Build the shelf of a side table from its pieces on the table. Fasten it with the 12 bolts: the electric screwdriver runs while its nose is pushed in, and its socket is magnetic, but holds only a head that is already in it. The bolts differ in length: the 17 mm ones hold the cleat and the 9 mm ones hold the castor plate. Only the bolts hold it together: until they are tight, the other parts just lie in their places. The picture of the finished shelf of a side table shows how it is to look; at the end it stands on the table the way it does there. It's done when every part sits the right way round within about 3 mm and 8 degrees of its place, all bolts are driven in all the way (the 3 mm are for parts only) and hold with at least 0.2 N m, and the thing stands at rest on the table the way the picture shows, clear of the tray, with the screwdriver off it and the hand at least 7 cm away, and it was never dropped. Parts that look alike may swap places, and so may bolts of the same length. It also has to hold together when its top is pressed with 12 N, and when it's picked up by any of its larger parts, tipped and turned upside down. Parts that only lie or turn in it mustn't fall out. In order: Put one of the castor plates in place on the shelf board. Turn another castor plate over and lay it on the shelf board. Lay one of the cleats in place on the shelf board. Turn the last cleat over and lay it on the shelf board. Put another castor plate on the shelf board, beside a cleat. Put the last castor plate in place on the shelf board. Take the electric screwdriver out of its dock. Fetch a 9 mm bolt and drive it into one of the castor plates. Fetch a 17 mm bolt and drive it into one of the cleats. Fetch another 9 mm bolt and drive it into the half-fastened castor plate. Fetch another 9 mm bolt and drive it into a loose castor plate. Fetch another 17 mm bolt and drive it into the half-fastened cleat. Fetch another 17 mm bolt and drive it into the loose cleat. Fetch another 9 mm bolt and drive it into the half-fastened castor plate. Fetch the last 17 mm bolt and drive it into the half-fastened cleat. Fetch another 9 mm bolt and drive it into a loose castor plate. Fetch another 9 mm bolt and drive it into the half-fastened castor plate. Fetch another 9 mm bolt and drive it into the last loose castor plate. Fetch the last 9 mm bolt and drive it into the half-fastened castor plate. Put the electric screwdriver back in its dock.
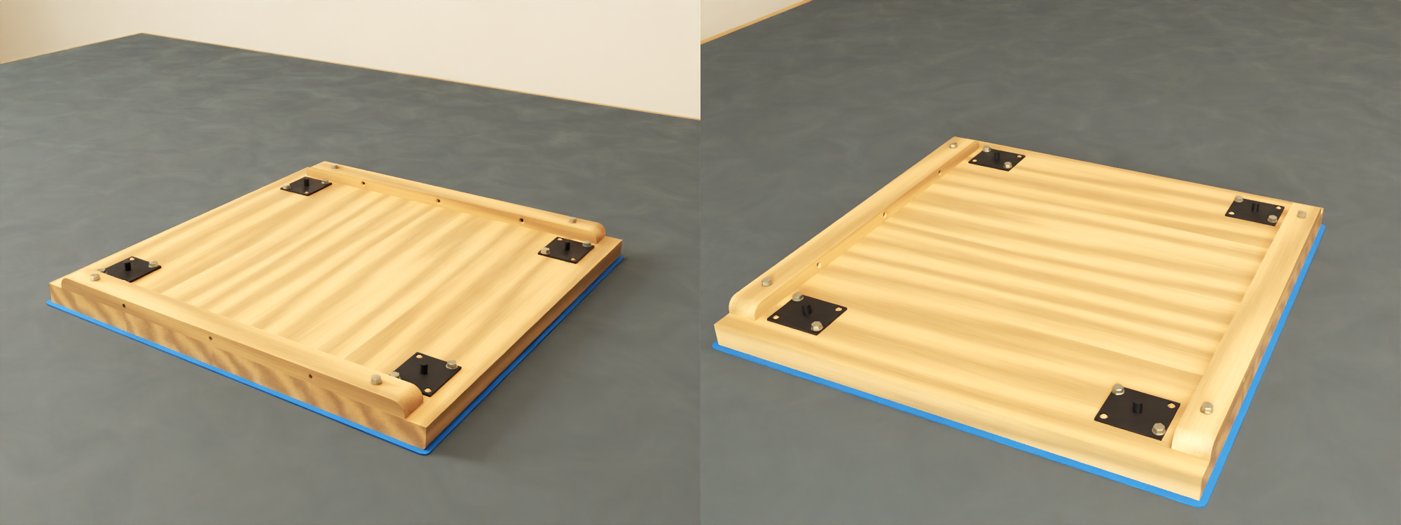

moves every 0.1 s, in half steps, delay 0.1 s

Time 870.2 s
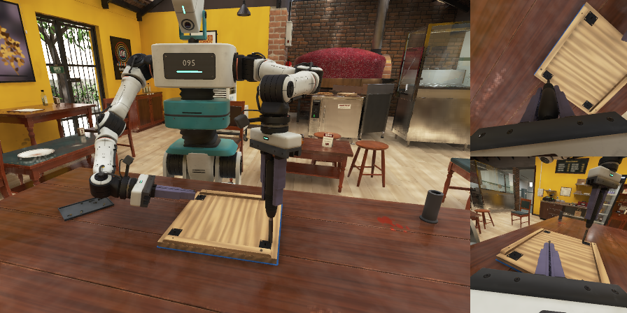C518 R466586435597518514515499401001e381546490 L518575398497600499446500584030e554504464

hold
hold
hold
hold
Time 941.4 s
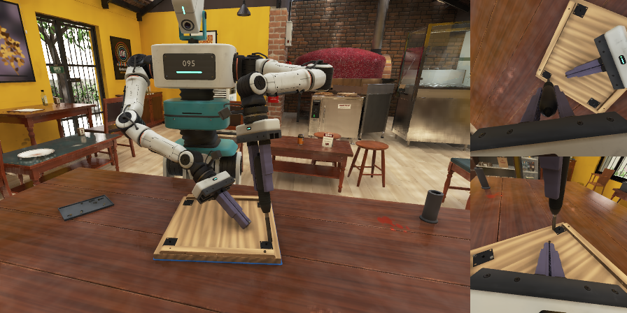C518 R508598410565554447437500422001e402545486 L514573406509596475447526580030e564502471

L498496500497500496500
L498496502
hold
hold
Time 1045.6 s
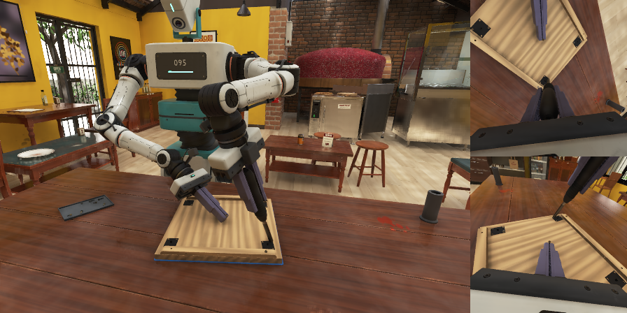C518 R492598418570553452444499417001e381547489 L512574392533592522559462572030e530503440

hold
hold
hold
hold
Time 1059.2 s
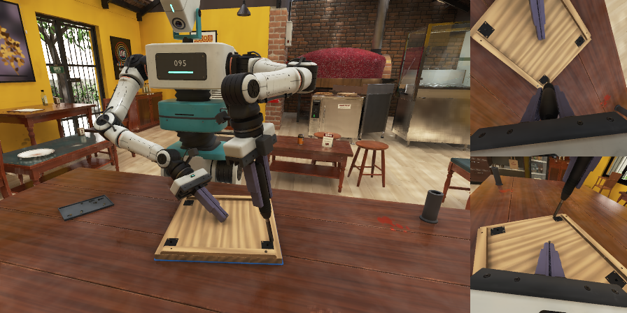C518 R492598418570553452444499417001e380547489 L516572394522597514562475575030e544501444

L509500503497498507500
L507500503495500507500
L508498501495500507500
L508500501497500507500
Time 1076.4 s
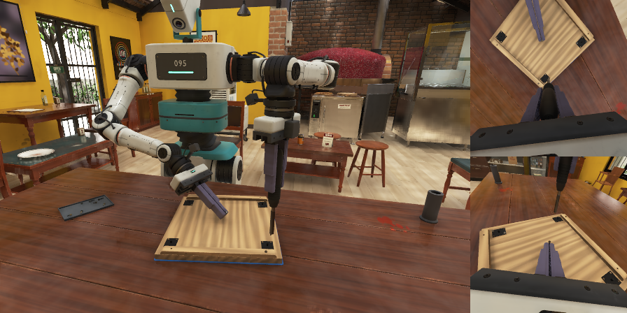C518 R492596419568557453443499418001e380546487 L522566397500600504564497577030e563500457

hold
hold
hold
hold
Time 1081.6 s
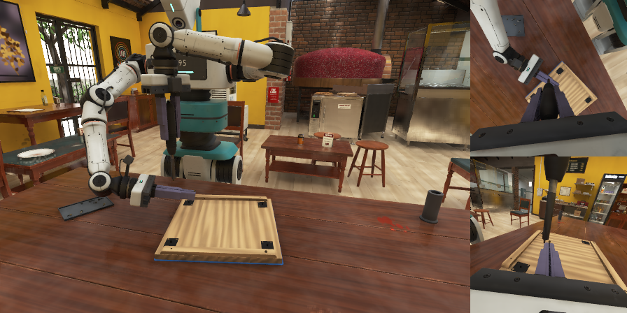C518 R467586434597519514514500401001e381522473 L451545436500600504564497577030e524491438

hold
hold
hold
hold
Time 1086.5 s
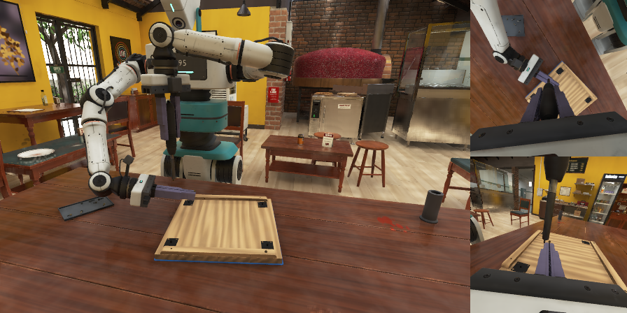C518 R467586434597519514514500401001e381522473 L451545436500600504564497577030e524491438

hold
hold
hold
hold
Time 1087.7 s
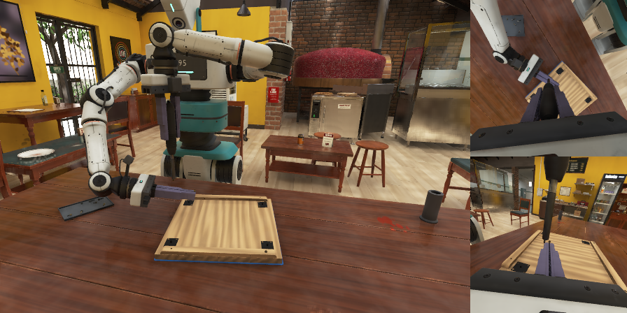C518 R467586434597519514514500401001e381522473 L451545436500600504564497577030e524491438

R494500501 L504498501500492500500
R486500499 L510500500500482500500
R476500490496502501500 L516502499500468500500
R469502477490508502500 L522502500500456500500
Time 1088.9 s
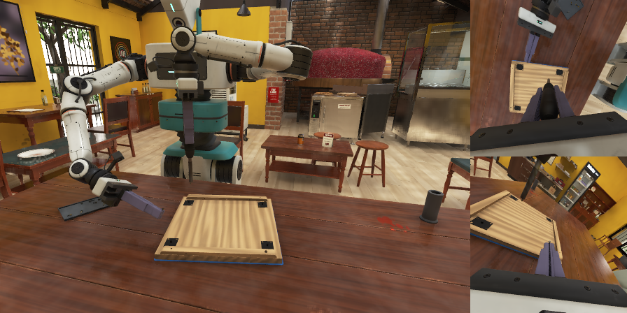C518 R447588407587535465486450415001e362514476 L463548436497600503472496596030e538492442

R404506454471518556500 L508500501500482500500
R402510473478514561500 L502500500
R400508496487506563500 L500500500
R402508518497498563500 L500498500500500500500
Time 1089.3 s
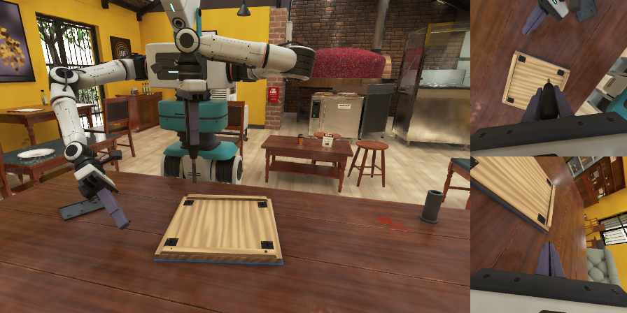C518 R427592396561556444501429430001e350507481 L464548436496600502457496590030e540492442

R405510537505488562500
R409508547511484559500e537388481
R428506541512486545500e523426492
R456508538511488528500e510460498
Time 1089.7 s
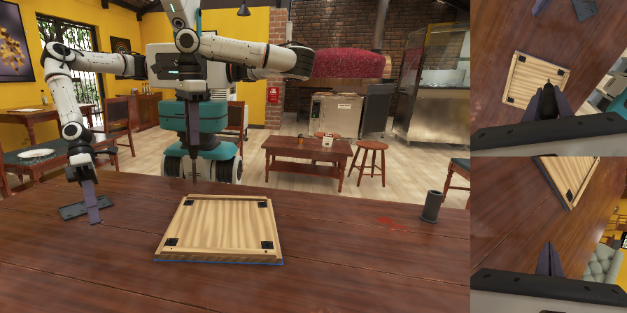C518 R406594403533578447538438431001e351487479 L465548436496600502457496590030e540493442

R468508536510488523500e505476503
R472506536510486521500e499482506
R467504541512484522500e492482510
R456504563519474529500e475490519
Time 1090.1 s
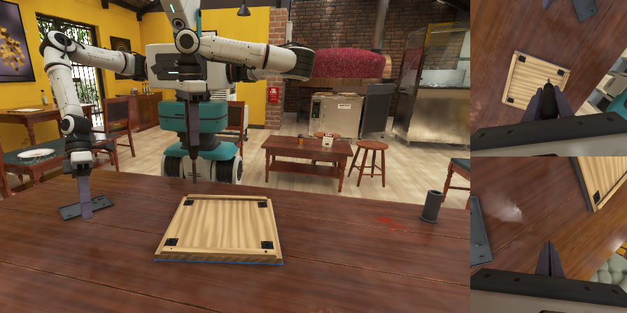C518 R397596412522587456555452432001e352480480 L465549436496600502457496590030e540493442

R450506586526464534500e459504530
R454504594528460532500e455512532
R460506593527460528500e459520530
R466508581526464522500e468526524
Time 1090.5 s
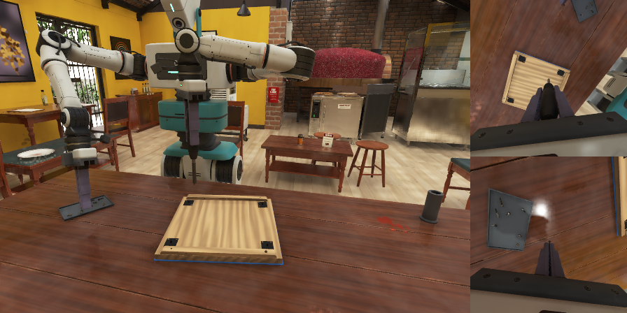C518 R386597430508597476579479443001e344480486 L464548436496600502457496590030e540492442

R471514566521470516500e477532516
R480520544514480512500e484534511 L500498500
R488522523509488506500e491532506
R496520509e494528501
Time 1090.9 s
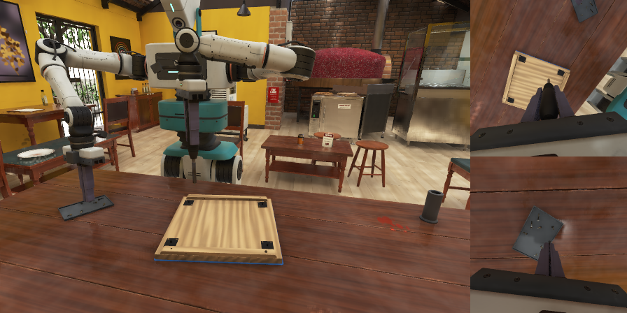C518 R379599445499600493592498460001e338486490 L464548436496600502457496590030e540493442

R500512500
R500508500
hold
hold
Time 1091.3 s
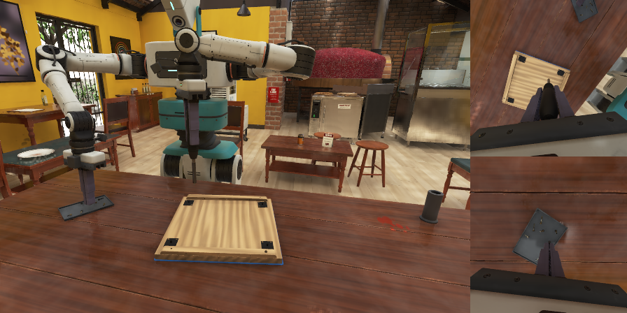C518 R378603446498600495593500462001e338490490 L464548436496600502457496590030e540492442

hold
hold
hold
hold
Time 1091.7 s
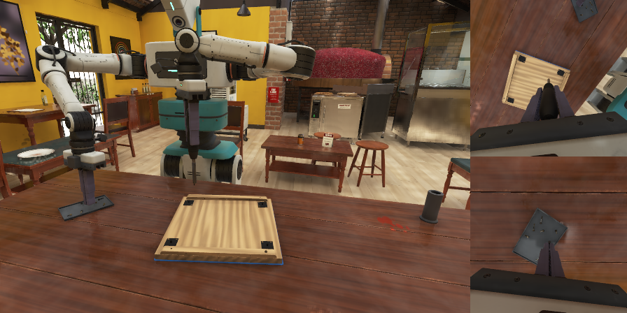C518 R378602446498600495593500462001e338490490 L464548436496600502457496590030e540492442

hold
hold
hold
hold
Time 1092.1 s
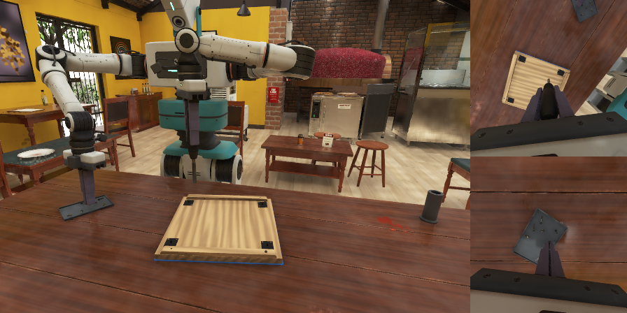C518 R378602446498600495593500462001e338490490 L464548436496600502457496590030e540492442

hold
hold
hold
hold
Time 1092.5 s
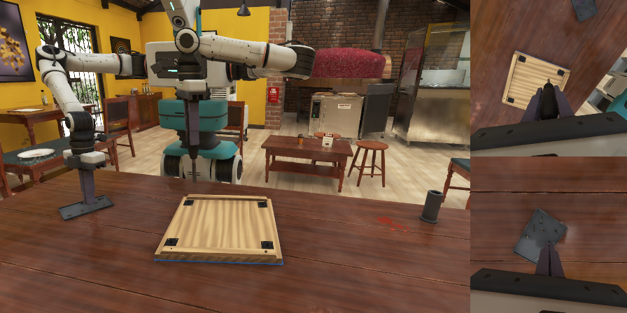C518 R378602446498600495593500462001e338490490 L464548436496600502457496590030e540492442

hold
hold
hold
hold
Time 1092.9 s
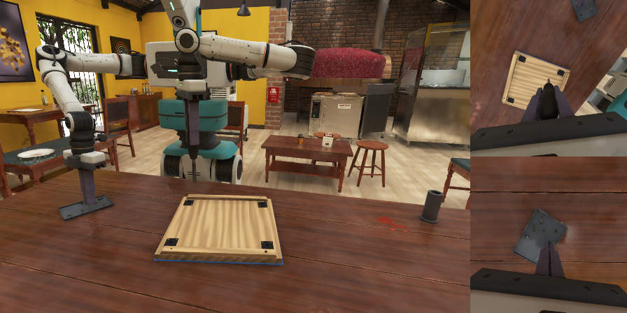C518 R378602446498600495593500462001e338490490 L464548436496600502457496590030e540492442

hold
hold
hold
hold
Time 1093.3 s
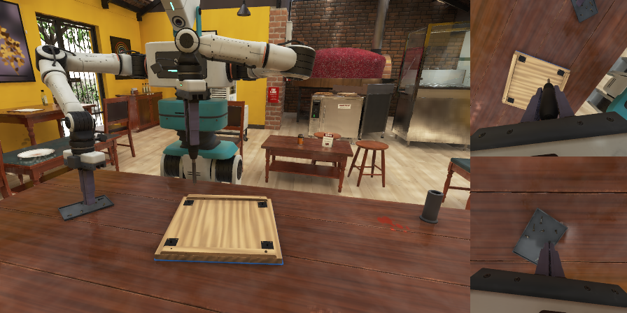C518 R378602446498600495593500462001e338490490 L464548436496600502457496590030e540492442

hold
hold
hold
hold
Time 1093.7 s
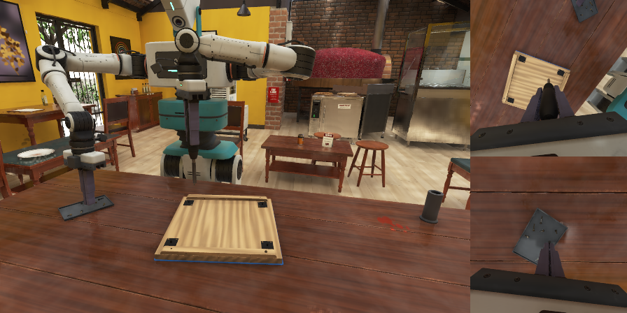C518 R378602446498600495593500462001e338490490 L464548436496600502457496590030e540492442

hold
hold
hold
hold
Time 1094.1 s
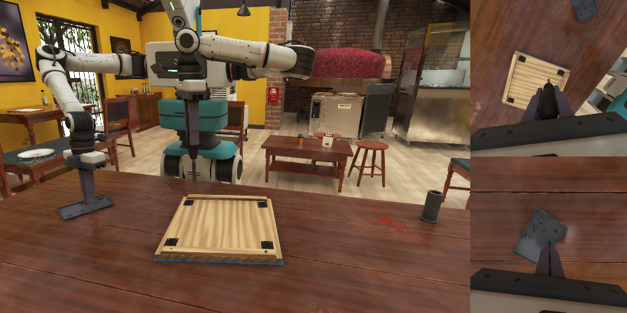C518 R378602446498600495593500462001e338490490 L464548436496600502457496590030e540492442

hold
hold
hold
hold
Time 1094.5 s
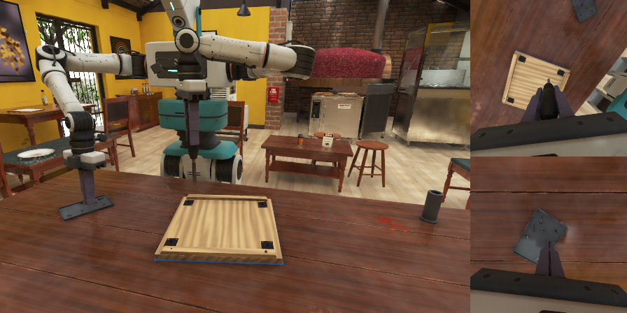C518 R378602446498600495593500462001e338490490 L464548436496600502457496590030e540492442

hold
hold
hold
hold
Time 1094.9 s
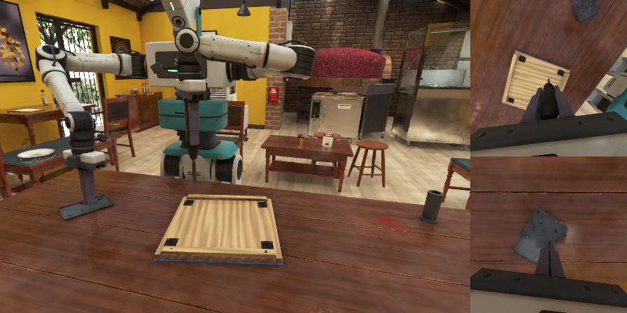C518 R378602446498600495593500462001e338490490 L464548436496600502457496590030e540492442

hold
hold
R500502502
R501506504e496510503
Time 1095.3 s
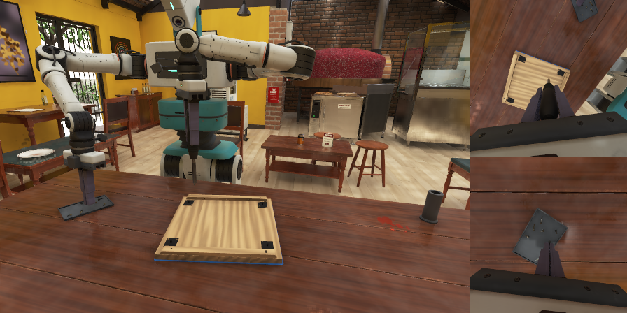C518 R378602446498600495593500462001e338490490 L464548436496600502457496590030e540492442

R499510508
R500512510e493518507
R502514510
R503510506e495520505
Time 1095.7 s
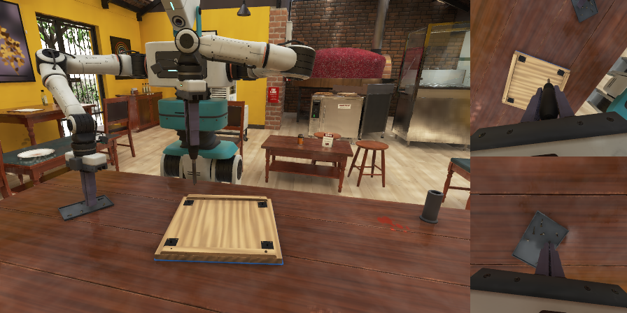C518 R378605448498600495593500462001e337493491 L464549436496600502457496590030e540492442

R502508502
R500508502e497520505
R500506500
R498508500
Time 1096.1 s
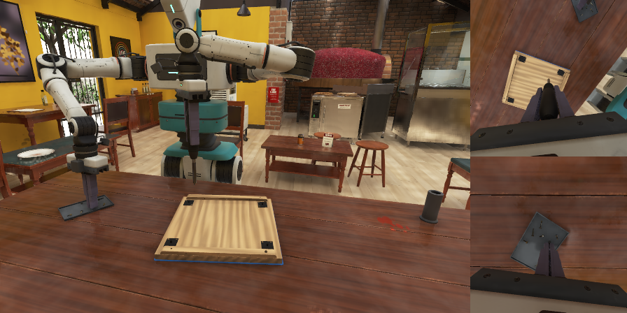C518 R379607449498600495593500462001e336496492 L465548436496600502457496590030e540493442

hold
hold
R500502500
hold
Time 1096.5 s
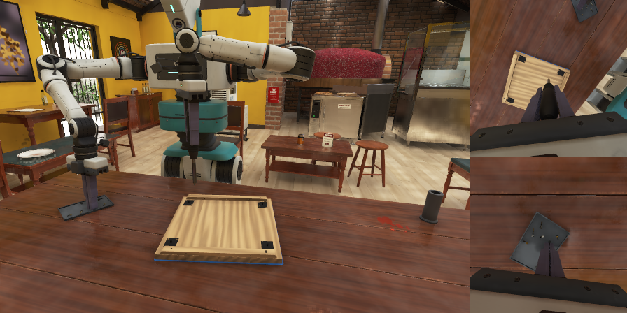C518 R378608449498600495593500462001e335497493 L464548436496600502457496590030e540493442

hold
R500502502500500502514
R500502502500500502507
R500502500500500500500
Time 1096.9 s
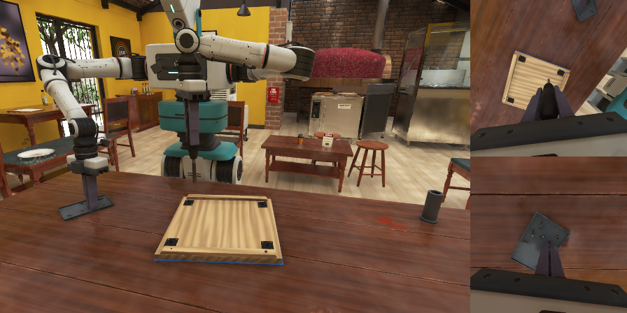C518 R379608449497600495593501462001e336497492 L464548436496600502457496590030e540493442

R500502500
hold
hold
hold
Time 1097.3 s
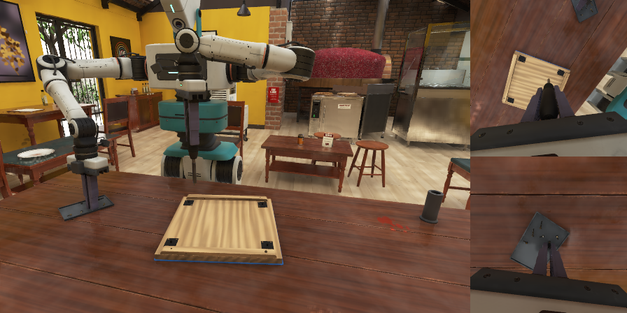C518 R379608449498600495593500462007e336497492 L464548436496600502457496590030e540493442

hold
hold
hold
hold
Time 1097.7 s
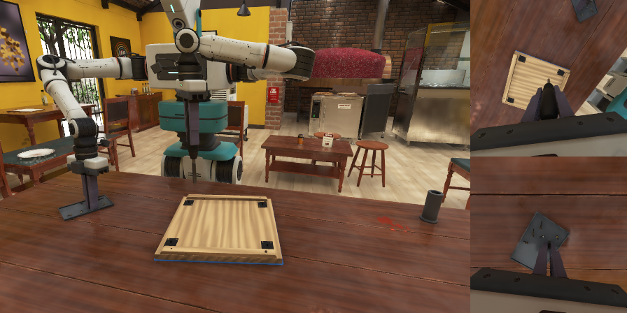C518 R379608449498600495593500462007e336497492 L464548436496600502457496590030e540493442

hold
hold
R500498500
R500494500
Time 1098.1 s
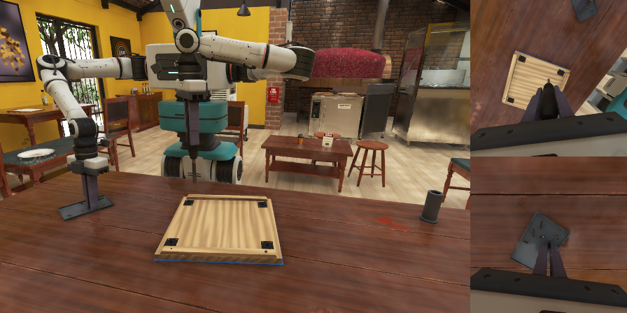C518 R379608449498600495593500462007e336497492 L464548436496600502457496590030e540493442

R504484499500500498500
R512472500501504496500
R522464498502508489500
R541462493504514479500
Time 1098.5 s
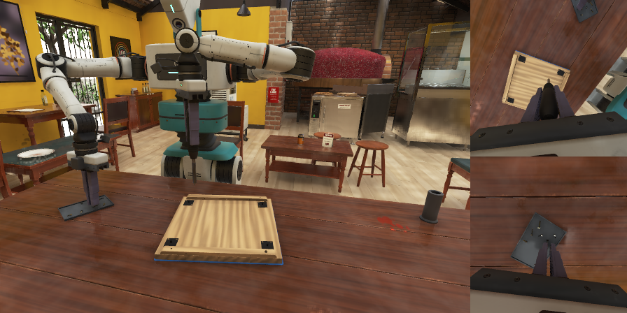C518 R381603449500600495592498460007e335496493 L464548436496600502457496590030e540493442

R561460491507520470500
R577458490511526461500
R590458490514530455500
R595458487518532452500
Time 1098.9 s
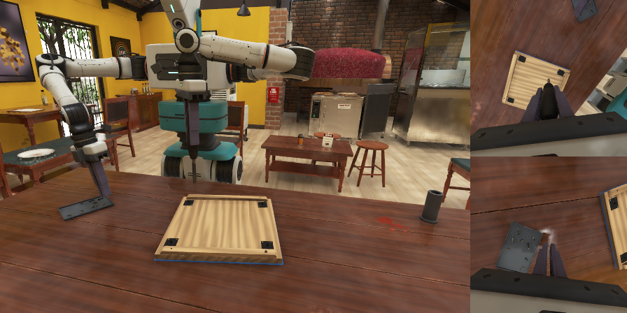C518 R396593446525597500581479445007e334496495 L464548436496600502457496590030e540493442

R595458487522532453500
R597464487524530455500e514534487
R599472484526528455500
R599484484528526454500
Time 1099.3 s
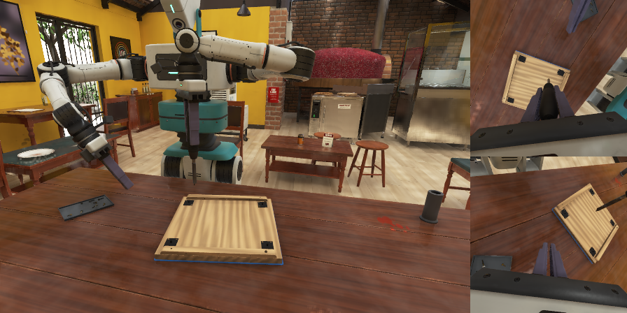C518 R418584443557582506555467423007e335503493 L464548436496600502457496590030e540493442

R597498487530524454500
R597508487533522456500
R597514487535518455500e562582481
R597520487537516457500
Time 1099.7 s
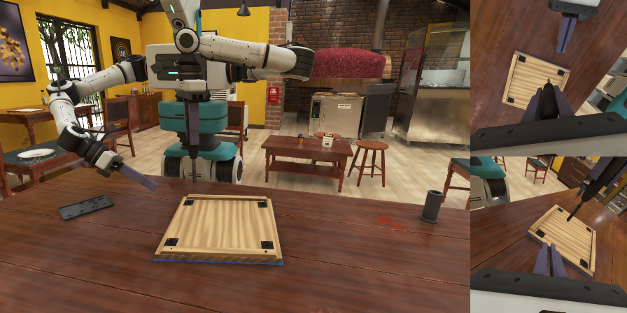C518 R440582438583555511529475408007e344518489 L464548436496600502457496590030e540493442

R593520487538514461500
R584518491532510466500
R572514493526508473500
R556508496517506483500
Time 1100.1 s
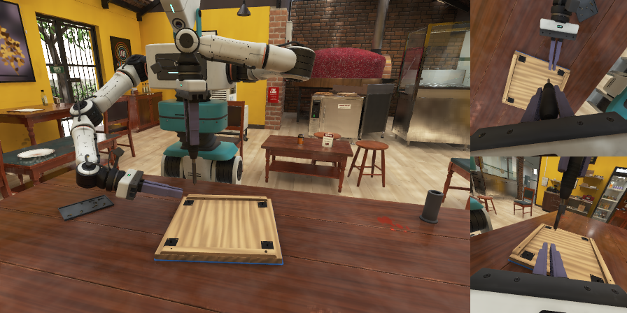C518 R459585435596526515517494402007e363536485 L464548436496600502457496590030e540493442

R540504499508504490500
R527500501
R515500503500500500500
hold
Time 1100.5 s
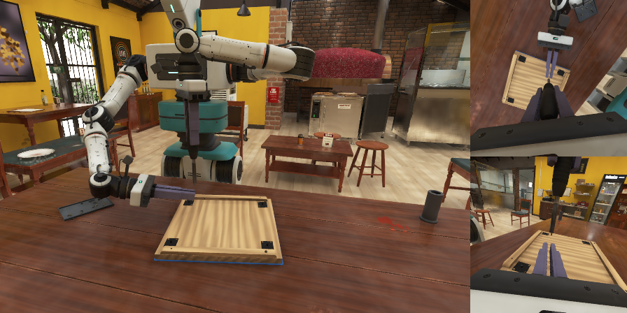C518 R467585435597518514514500401007e373541485 L464548436496600502457496590030e540493442

hold
R500500500
hold
hold
hold
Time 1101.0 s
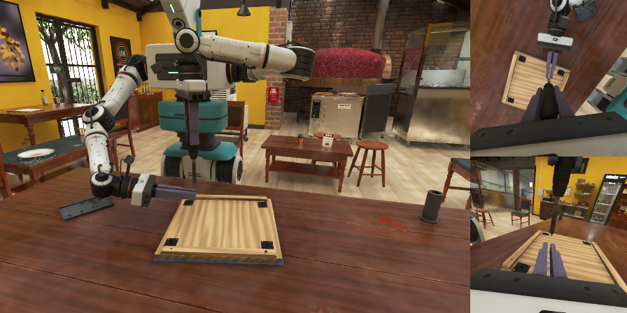C518 R467586435597518514515500401007e373541485 L464548436496600502457496590030e540493442

hold
hold
hold
hold
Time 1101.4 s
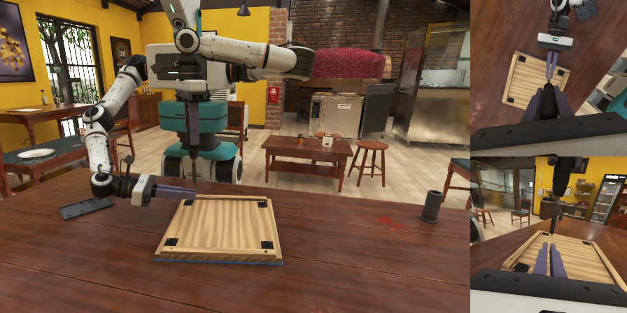C518 R467586435597518514515500401007e373541485 L464548436496600502457496590030e540493442

hold
hold
hold
hold
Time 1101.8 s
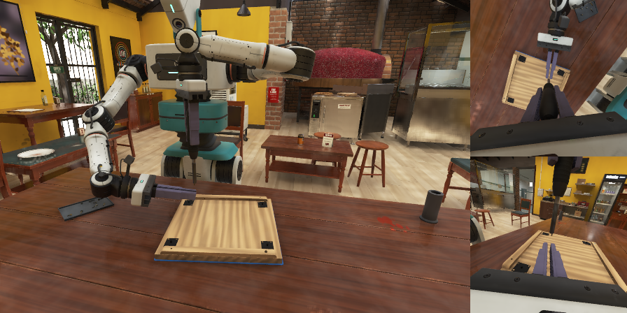C518 R467586435597518514515499401007e373541485 L464548436496600502457496590030e540493442

hold
hold
hold
hold
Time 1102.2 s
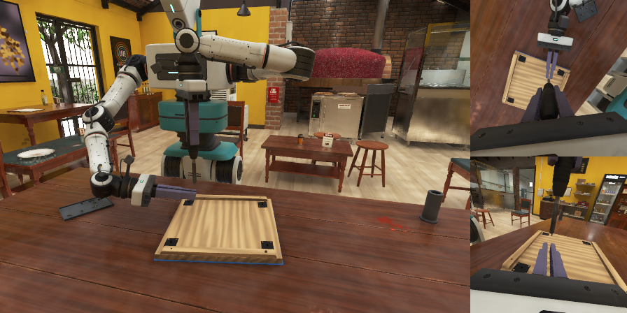C518 R467586435597518514515500401007e373541485 L464548436496600502457496590030e540493442

hold
hold
hold
hold
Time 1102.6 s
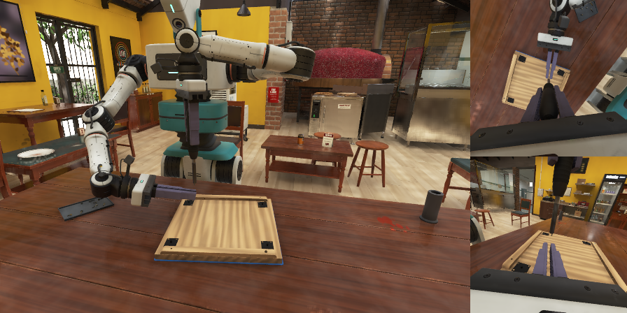C518 R467586435597518514515500401007e373541485 L464548436496600502457496590030e540493442

hold
hold
hold
hold
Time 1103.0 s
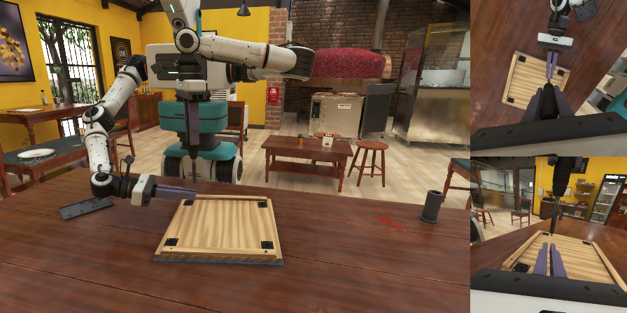C518 R467586435597518514515500401007e373541485 L464548436496600502457496590030e540493442

hold
hold
hold
hold
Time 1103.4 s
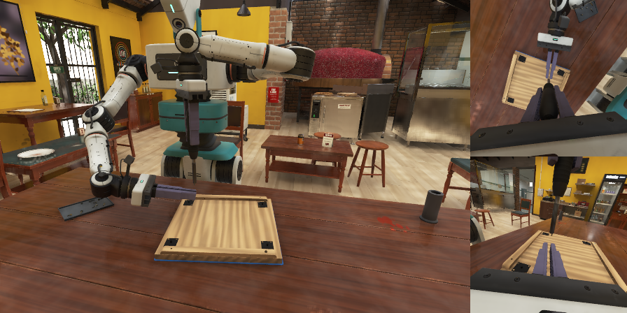C518 R467586435597518514515500401007e373541485 L464548436496600502457496590030e540493442

hold
hold
hold
hold
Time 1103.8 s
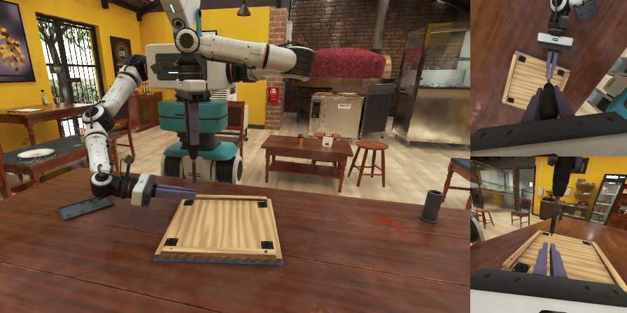C518 R467586435597518514515500401007e373541485 L464548436496600502457496590030e540493442

hold
hold
hold
hold
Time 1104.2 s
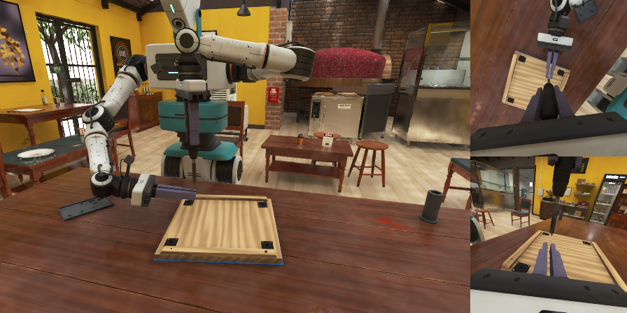C518 R467586435597518514515500401007e373541485 L464548436496600502457496590030e540493442

hold
hold
hold
hold
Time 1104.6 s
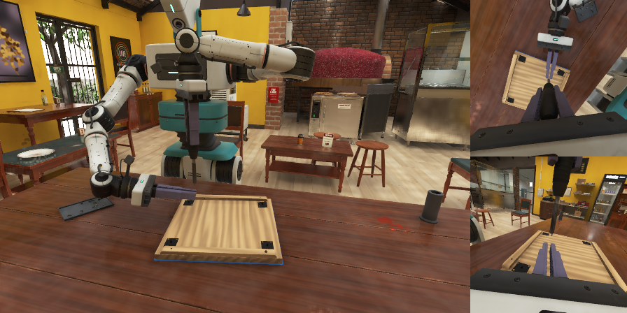C518 R467586435597518514515500401007e373541485 L464548436496600502457496590030e540493442

hold
hold
L500500500
L498506500
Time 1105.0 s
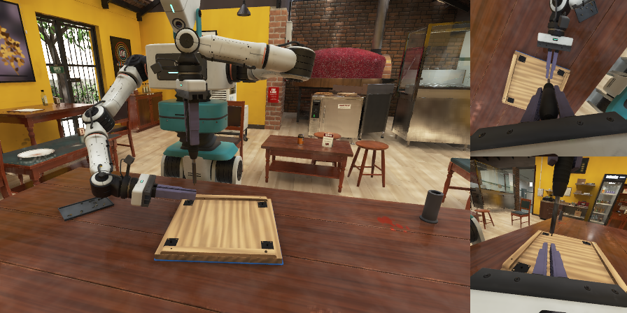C518 R467586435597518514515500401007e373541485 L464548436496600502457496590030e540493442

L498512502
L499516504
L500518502
L500514502
